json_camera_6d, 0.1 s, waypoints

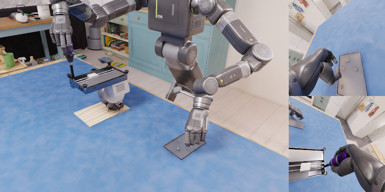R -305 -183 949, 1 88 48, 17 47 -87, 28, tips 16 27 125, 23 70 125, 5 69 125, -10 43 56, -22 42 51. L 171 178 883, -1 89 46, 39 -42 82, 4, tips 17 -33 106, 18 -61 107, 7 -44 74, -10 -41 66, -22 -39 59. Base. Camera 621, 0 -87 -49
{"right": {"position": [-0.305, -0.183, 0.949], "rotation": [0.984, -0.094, 0.148, 0.175, 0.467, -0.867], "gripper": 0.028, "thumb": [0.016, 0.027, 0.125], "index": [0.023, 0.070, 0.125], "middle": [0.005, 0.069, 0.125], "ring": [-0.010, 0.043, 0.056], "little": [-0.022, 0.042, 0.051]}, "left": {"position": [0.171, 0.178, 0.883], "rotation": [-0.922, -0.186, 0.341, 0.388, -0.419, 0.821], "gripper": 0.004, "thumb": [0.017, -0.033, 0.106], "index": [0.018, -0.061, 0.107], "middle": [0.007, -0.044, 0.074], "ring": [-0.010, -0.041, 0.066], "little": [-0.022, -0.039, 0.059]}, "base": [0.000, 0.000, 0.000]}

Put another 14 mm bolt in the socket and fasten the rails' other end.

{"right": {"position": [-0.302, -0.181, 0.947], "rotation": [0.984, -0.101, 0.144, 0.175, 0.463, -0.869], "gripper": 0.014, "thumb": [0.018, 0.059, 0.113], "index": [0.022, 0.053, 0.119], "middle": [0.005, 0.054, 0.119], "ring": [-0.010, 0.043, 0.057], "little": [-0.021, 0.042, 0.051]}, "left": {"position": [0.172, 0.177, 0.883], "rotation": [-0.921, -0.187, 0.341, 0.389, -0.416, 0.822], "gripper": 0.004, "thumb": [0.017, -0.034, 0.106], "index": [0.018, -0.060, 0.108], "middle": [0.007, -0.045, 0.072], "ring": [-0.010, -0.041, 0.065], "little": [-0.022, -0.039, 0.059]}, "base": [0.000, 0.000, 0.000]}
